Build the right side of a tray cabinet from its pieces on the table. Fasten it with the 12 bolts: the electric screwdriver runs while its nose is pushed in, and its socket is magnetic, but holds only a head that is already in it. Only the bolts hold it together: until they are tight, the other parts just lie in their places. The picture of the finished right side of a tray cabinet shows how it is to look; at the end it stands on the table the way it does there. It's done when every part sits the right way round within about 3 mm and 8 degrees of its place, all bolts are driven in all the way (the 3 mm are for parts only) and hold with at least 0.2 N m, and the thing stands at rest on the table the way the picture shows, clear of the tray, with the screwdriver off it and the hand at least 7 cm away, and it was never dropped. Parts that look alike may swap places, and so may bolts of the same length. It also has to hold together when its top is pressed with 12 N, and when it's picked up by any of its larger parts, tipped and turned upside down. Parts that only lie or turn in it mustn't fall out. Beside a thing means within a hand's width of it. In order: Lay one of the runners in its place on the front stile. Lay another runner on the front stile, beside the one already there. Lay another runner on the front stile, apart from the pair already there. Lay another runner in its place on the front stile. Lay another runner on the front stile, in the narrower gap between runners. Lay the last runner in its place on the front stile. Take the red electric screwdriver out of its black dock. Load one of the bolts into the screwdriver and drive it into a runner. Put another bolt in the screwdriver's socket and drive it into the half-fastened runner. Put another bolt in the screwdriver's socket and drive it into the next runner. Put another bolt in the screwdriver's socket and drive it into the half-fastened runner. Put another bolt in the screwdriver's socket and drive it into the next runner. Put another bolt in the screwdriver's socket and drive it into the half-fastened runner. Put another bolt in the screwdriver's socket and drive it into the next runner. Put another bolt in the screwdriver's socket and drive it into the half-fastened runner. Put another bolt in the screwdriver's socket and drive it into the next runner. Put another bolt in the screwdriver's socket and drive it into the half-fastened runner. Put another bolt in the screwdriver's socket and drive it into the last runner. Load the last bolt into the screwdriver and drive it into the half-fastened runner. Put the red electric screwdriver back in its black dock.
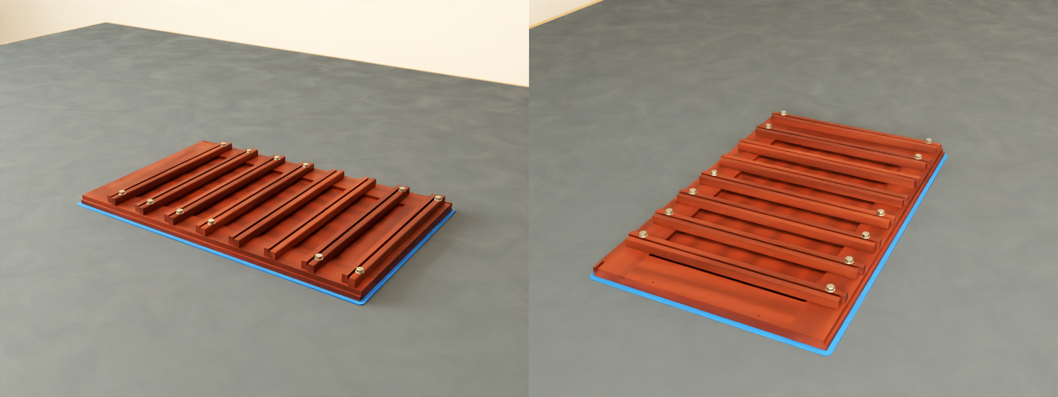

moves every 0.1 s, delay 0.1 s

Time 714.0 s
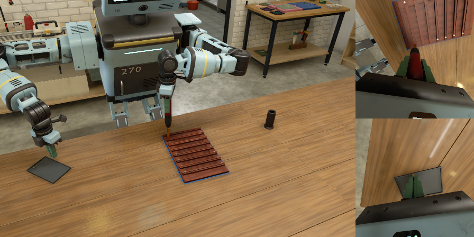C536 R375707467504600504587499452002e320618511 L489673501499600500485500401030e562629526

R527501502 L500504500
R532501502502501499500
R541501503503501498500
R549502505503501498500
R553501505503502498500
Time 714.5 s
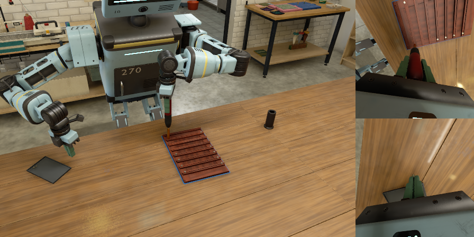C536 R393707468507599508586498449002e326654511 L489673501499600500485500401030e562630525

R554500505503502498500e539528476
R553500505504502497500e537516475
R552500504503502497500e536510474
R552501505503502497500e536507474
R552500505503502497500e538507477
